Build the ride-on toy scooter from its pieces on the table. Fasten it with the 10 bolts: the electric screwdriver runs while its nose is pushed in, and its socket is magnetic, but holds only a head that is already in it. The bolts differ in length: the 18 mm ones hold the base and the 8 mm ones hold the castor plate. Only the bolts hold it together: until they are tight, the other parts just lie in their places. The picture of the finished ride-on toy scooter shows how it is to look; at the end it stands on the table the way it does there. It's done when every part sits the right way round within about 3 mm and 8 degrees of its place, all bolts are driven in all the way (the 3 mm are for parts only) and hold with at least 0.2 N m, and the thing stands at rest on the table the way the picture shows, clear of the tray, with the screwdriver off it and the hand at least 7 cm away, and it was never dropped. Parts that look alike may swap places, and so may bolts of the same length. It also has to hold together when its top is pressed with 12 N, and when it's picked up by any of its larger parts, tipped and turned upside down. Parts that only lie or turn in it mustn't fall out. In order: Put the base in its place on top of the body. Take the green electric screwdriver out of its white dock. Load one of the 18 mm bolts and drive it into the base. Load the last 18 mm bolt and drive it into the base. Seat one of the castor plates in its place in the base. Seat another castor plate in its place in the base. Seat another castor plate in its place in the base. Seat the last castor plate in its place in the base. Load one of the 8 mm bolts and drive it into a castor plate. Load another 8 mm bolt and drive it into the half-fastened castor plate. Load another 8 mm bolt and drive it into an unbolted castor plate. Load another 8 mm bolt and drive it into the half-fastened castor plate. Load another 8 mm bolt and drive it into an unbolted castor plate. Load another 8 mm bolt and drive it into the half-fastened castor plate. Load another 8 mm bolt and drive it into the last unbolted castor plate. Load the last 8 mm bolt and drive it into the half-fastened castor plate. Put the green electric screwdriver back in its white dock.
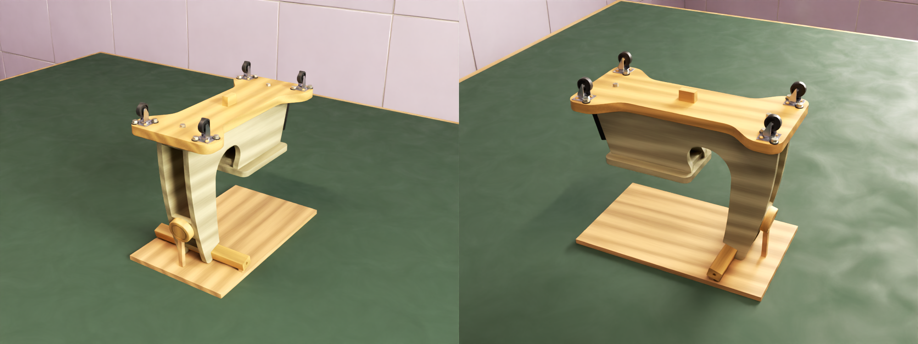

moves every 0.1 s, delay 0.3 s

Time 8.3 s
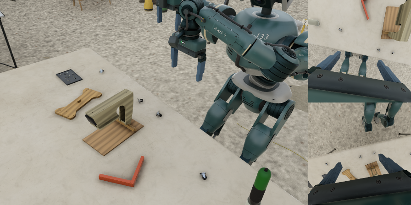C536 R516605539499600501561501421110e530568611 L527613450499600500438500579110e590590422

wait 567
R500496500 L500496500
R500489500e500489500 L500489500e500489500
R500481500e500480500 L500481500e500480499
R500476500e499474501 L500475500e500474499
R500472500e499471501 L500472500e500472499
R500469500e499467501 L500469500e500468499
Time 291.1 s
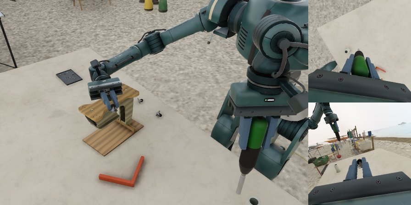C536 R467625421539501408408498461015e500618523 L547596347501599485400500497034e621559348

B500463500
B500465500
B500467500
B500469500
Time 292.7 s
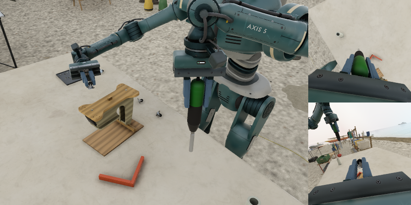C536 R444625452539501408408498461015e476618556 L524595379501599485400500497034e597559382

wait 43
R499501503
R498504507
R494514514
R489526521
R493531514
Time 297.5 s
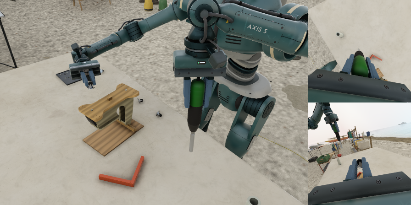C536 R444626453539501408408498461015e476618557 L524595379501599485400500497034e597559382

R501528498
R507520487
R506511486
R504505491
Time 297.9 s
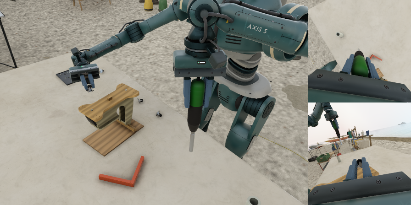C536 R441634459538501408408498462015e477620556 L524595379501599485400500497034e597559382

hold
hold
hold
hold
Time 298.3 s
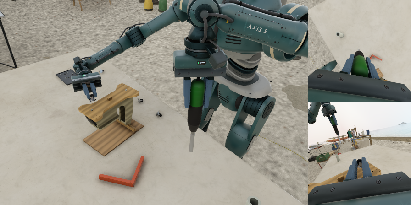C536 R443640454539501408408498461015e478623552 L524595379501599485400500497034e597559382

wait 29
R500500500
R501501498
R501502495
R501502494
R501503495
R501502497
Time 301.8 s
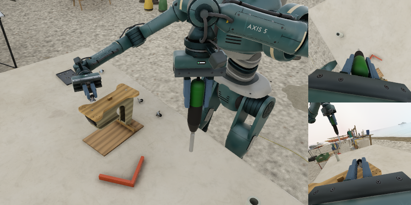C536 R443641454539501408408498461015e478623551 L524595379501599485400500497034e597559382

hold
hold
hold
hold
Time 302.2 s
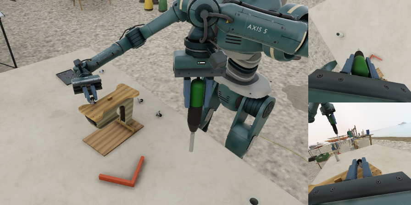C536 R443642452539501408408498461015e478623549 L524595379501599485400500497034e597559382

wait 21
R500502501
R500505502
R501506501
R501506500
R501506500
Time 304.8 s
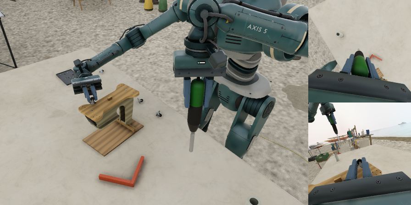C536 R443642452539501408408498461015e478623549 L524595379501599485400500497034e597559382

R500506500
R500506500
R500506499
R500506500
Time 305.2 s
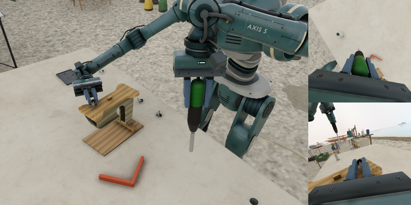C536 R444645452539501408408498461015e479624548 L524595379501599485400500497034e597559382

R500505500
R500505500
R500500500
hold
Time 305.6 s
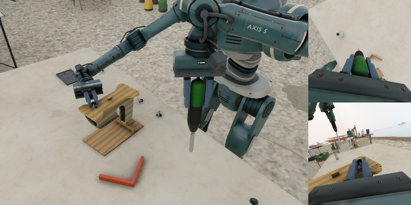C536 R444647452539501408408498461015e479625547 L524595379501599485400500497034e597559382

hold
hold
hold
hold
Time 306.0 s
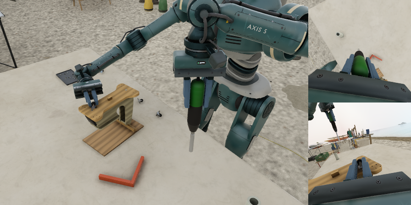C536 R444647452539501408408498461015e479625547 L524595379501599485400500497034e597559382

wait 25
R500500500500500500519
hold
hold
hold
hold
hold
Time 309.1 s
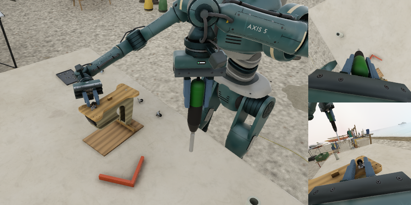C536 R444647452539501408408498461030e479625546 L524595379501599485400500497034e597559382

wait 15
R500499500501500500500
R500499500504501498500
R500499501510501496500
R499500502519502494500
R498500502527503491500
